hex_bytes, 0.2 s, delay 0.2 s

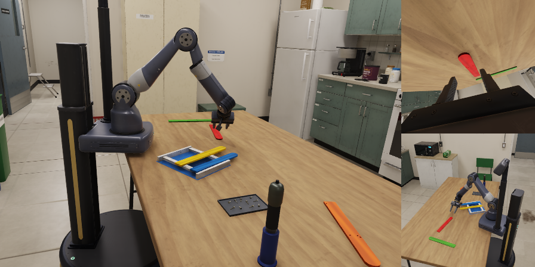R 122 439 1526, -3 69 73, -100 -1 -3, 56. Base. Camera 522, 1 30 95, 100 -4 0

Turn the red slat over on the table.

88D7E88B67D47CF7EF7C8800800800
